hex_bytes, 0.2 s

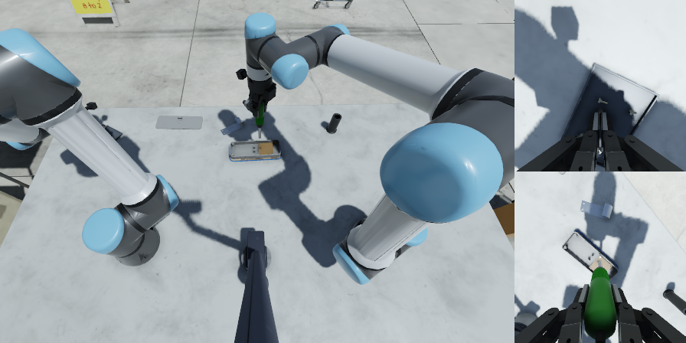R 9 605 561, 1 100 0, 70 -1 72, 31. L -693 816 602, 0 100 0, 100 0 -6, 2. Camera 845, 0 89 46, 100 0 0

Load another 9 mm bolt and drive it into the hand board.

800800800800800800BFB800800800800800800FFF
